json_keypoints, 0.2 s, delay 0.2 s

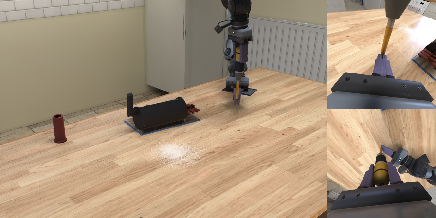R 481 3 255, 3 11 -99, -96 27 0, 36. L 472 9 69, 59 -68 -43, -76 -65 -1, 2. Base. Camera 1435 -1183 647, -71 59 -38, 64 77 -1
{"right": {"points": [477.6, -10.6, 374.6, 508.4, -4.7, 255.4, 454.6, 10.2, 255.3]}, "left": {"points": [400.8, 91.5, 120.1, 463.5, 2.3, 68.8, 480.0, 16.4, 69.1]}, "base": [0.0, 0.0, 0.000]}

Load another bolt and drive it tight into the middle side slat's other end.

{"right": {"points": [478.0, -10.9, 375.6, 491.4, 0.1, 256.4, 472.1, 5.4, 256.4]}, "left": {"points": [401.8, 91.3, 120.0, 461.9, 0.0, 68.6, 483.8, 18.6, 69.1]}, "base": [0.1, -0.3, 0.000]}
